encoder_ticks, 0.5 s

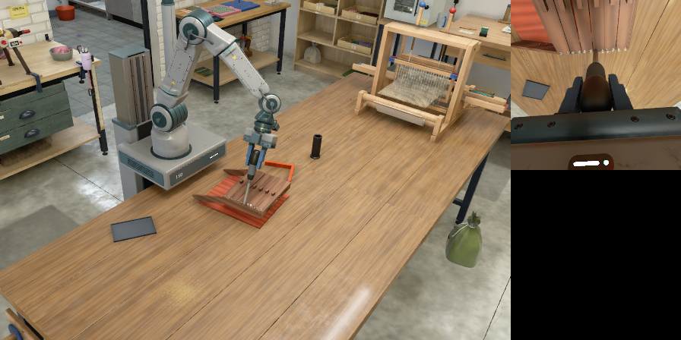R joints -10 16 11 122 -36 54 -54, 452 35 978, 7 -43 -90, 99 14 1, 34. Torso joints 506. Base. Camera 1275 -1059 1863, -50 67 -55, 78 62 4
1938,2225,2170,3440,1640,2660,1438,34,506,0,0,2048

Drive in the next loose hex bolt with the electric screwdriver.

1985,2191,2174,3433,1705,2652,1343,24,506,0,0,2048
